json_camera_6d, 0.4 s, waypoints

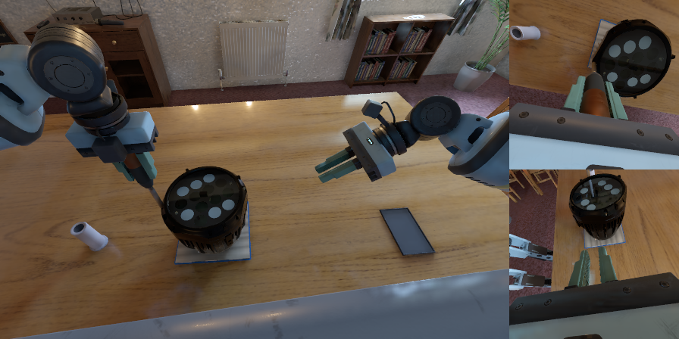R 150 7 471, -80 47 38, -13 -75 65, 16. L -221 6 421, 1 65 76, 99 -10 7, 30. Base. Camera 629, 0 -66 -75
{"right": {"position": [0.150, 0.007, 0.471], "rotation": [-0.585, -0.471, -0.661, -0.130, -0.750, 0.649], "gripper": 0.016}, "left": {"position": [-0.221, 0.006, 0.421], "rotation": [-0.123, -0.756, 0.643, 0.992, -0.098, 0.074], "gripper": 0.030}, "base": [0.000, 0.000, 0.000]}

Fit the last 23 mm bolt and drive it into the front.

{"right": {"position": [0.150, 0.007, 0.471], "rotation": [-0.584, -0.471, -0.661, -0.129, -0.751, 0.648], "gripper": 0.016}, "left": {"position": [-0.219, 0.008, 0.419], "rotation": [-0.123, -0.756, 0.643, 0.992, -0.094, 0.078], "gripper": 0.001}, "base": [0.000, 0.000, 0.000]}
